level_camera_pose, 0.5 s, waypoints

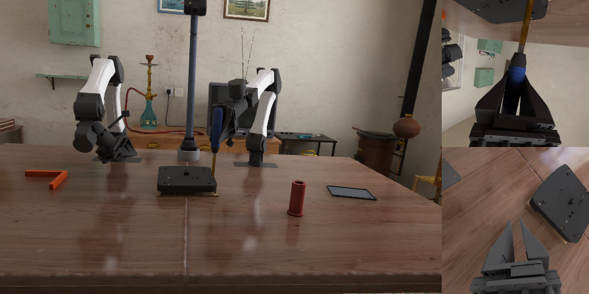R -296 299 1067, 55 75 37, 82 -38 -44, 18. L -2 213 995, -47 36 -80, 87 1 -50, 30. Camera 386, 2 23 97, 100 -7 0
R426575517555575537582462456018 L500553499453536420587501450030

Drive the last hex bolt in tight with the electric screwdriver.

L499554499454538420587501450020
